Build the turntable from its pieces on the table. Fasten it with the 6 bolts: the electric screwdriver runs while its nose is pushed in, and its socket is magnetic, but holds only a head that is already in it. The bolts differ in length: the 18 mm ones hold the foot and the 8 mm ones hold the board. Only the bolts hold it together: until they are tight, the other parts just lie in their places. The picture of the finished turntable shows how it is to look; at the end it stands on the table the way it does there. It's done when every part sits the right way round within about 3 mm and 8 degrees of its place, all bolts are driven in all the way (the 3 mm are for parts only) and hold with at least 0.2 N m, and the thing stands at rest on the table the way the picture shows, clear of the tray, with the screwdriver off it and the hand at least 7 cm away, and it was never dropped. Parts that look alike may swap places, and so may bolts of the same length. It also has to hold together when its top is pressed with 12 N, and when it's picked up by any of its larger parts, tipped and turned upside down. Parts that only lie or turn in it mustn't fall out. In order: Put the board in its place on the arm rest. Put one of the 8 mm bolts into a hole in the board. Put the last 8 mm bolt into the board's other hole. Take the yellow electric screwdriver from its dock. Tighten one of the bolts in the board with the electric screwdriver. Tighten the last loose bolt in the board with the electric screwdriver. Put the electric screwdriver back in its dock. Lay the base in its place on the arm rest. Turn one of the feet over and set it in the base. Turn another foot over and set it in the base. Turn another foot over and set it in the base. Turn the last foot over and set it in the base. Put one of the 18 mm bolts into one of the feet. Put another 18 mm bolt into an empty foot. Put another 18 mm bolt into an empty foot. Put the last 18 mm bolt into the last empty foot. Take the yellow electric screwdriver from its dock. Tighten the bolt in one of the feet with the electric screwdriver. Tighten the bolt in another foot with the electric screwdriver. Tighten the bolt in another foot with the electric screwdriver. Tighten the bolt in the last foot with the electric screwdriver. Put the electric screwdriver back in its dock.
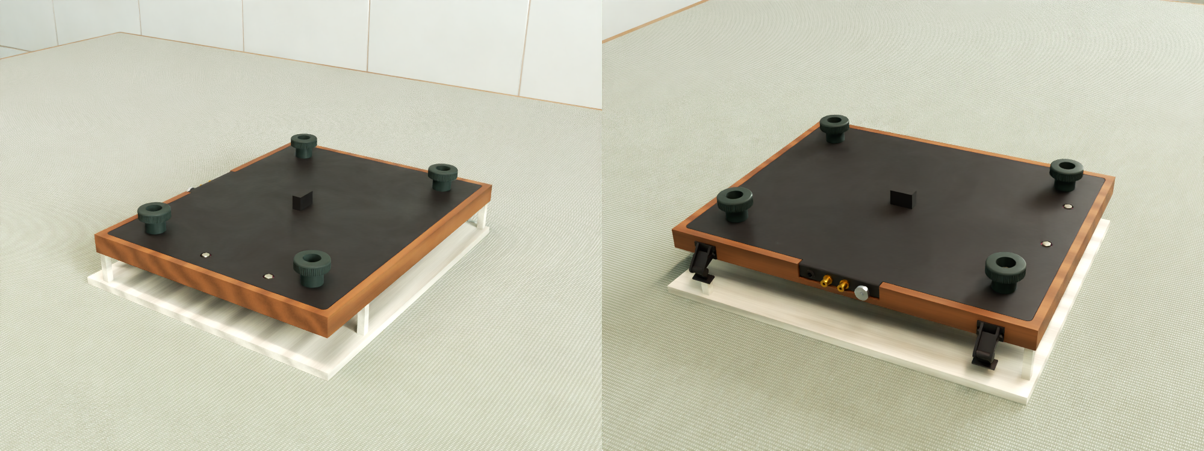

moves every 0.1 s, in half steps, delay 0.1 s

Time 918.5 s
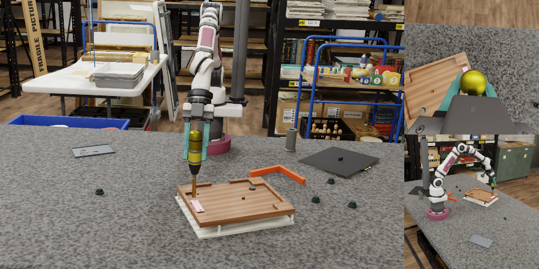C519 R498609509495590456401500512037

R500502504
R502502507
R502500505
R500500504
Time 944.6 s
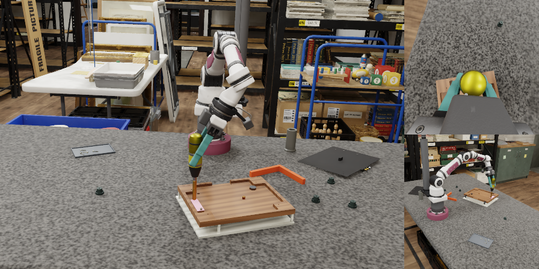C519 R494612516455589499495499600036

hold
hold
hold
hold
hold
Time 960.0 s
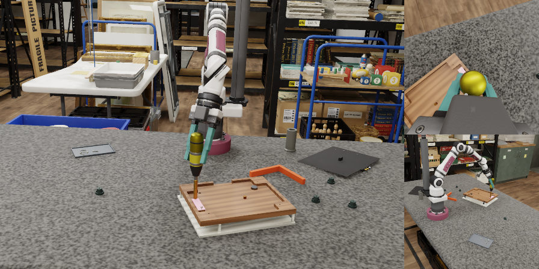C519 R497612513481589460410501544036

R500498500501464503500
R500500500501466503500
R500500500501470503500
R499500502501478503500
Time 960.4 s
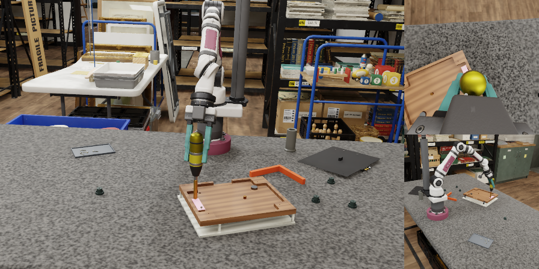C519 R498612512492590456402501520036

R497500501501488503500
hold
hold
hold
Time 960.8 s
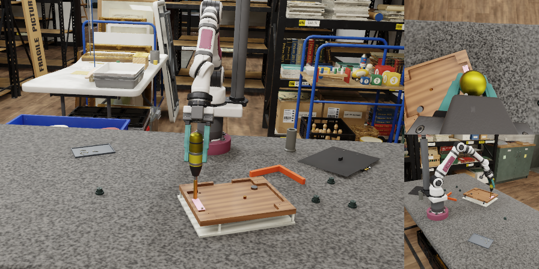C519 R499612512496589455401502512036

hold
hold
hold
hold
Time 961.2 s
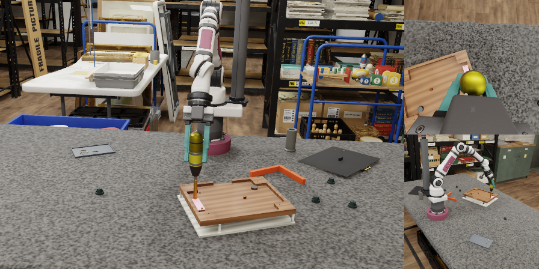C519 R499612512496589455401502512036

hold
hold
hold
hold
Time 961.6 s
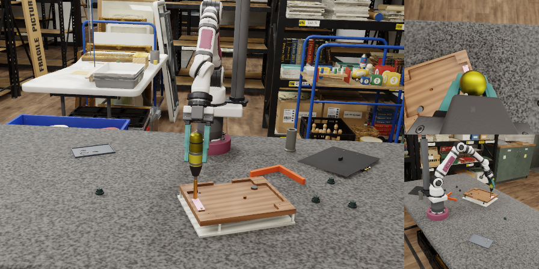C519 R499612512496589455401502512036

hold
hold
hold
hold
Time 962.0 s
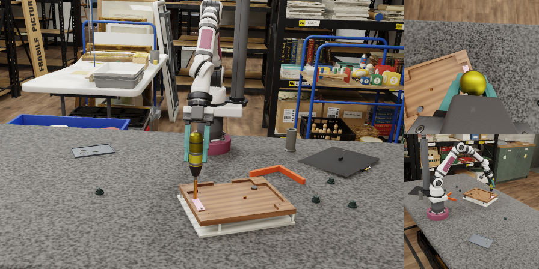C519 R499612512496589455401502512036

hold
hold
hold
hold
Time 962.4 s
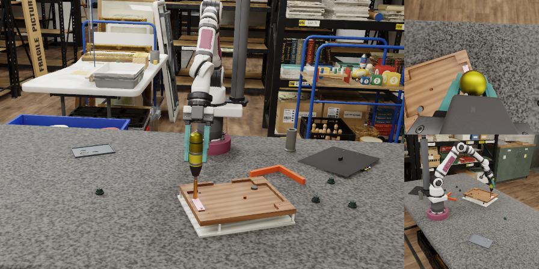C519 R499612512496589455401502512036

hold
hold
hold
hold
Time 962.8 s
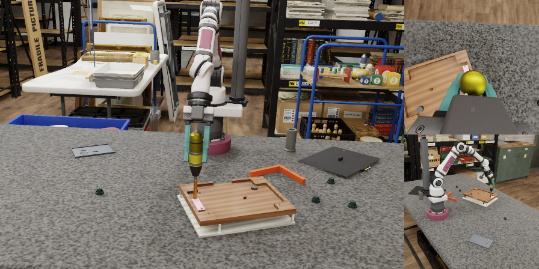C519 R499612512496589455401502512036

hold
hold
hold
hold
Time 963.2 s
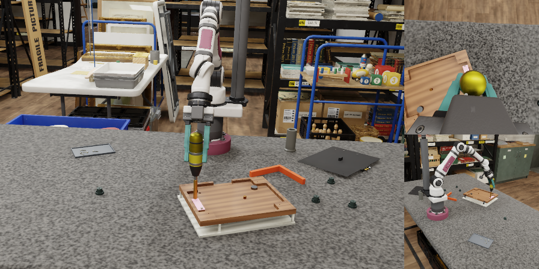C519 R499612512496589455401502512036

hold
hold
hold
hold
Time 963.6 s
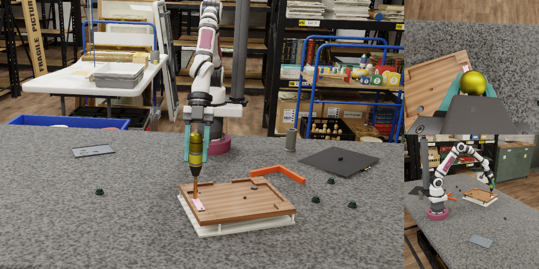C519 R499612512496589455401502512036

hold
hold
hold
hold
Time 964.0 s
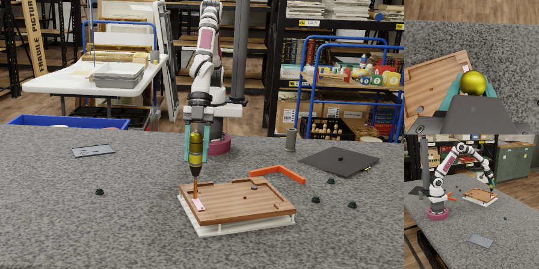C519 R499612512496589455401502512036

hold
hold
hold
hold
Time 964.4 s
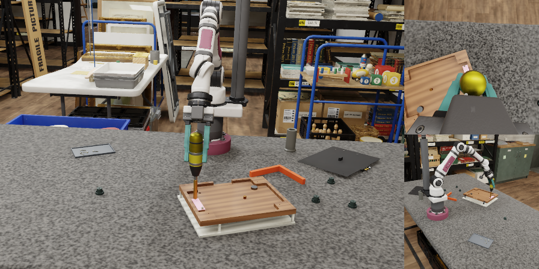C519 R499612512496589455401502512036

hold
hold
hold
hold
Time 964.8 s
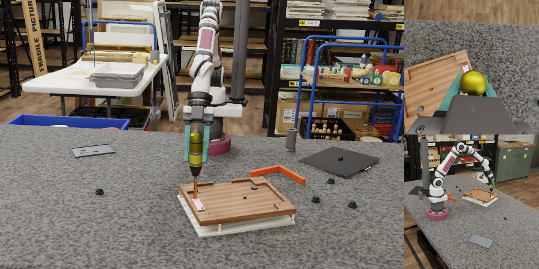C519 R499612512496589455401502512036

hold
hold
hold
hold
